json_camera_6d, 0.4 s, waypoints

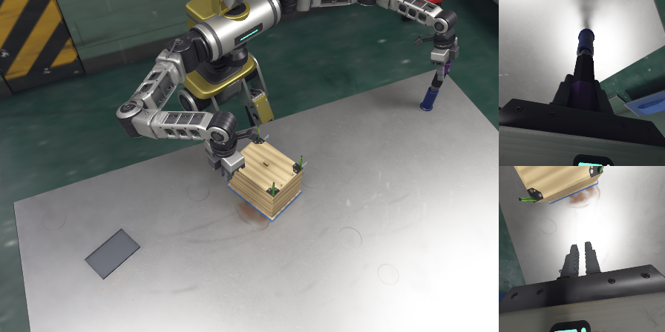R -65 23 1319, 0 57 82, 66 62 -43, 12. L 690 -328 1688, 26 69 68, 60 -66 45, 34. Base. Camera 2148, -1 -57 -82
{"right": {"position": [-0.065, 0.023, 1.319], "rotation": [0.755, -0.541, 0.371, 0.656, 0.621, -0.430], "gripper": 0.012}, "left": {"position": [0.690, -0.328, 1.688], "rotation": [-0.756, -0.294, 0.585, 0.602, -0.663, 0.445], "gripper": 0.034}, "base": [0.000, 0.000, 0.000]}

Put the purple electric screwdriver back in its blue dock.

{"right": {"position": [-0.065, 0.023, 1.319], "rotation": [0.755, -0.541, 0.371, 0.656, 0.621, -0.430], "gripper": 0.012}, "left": {"position": [0.689, -0.326, 1.691], "rotation": [-0.757, -0.294, 0.584, 0.602, -0.663, 0.446], "gripper": 0.024}, "base": [0.000, 0.000, 0.000]}
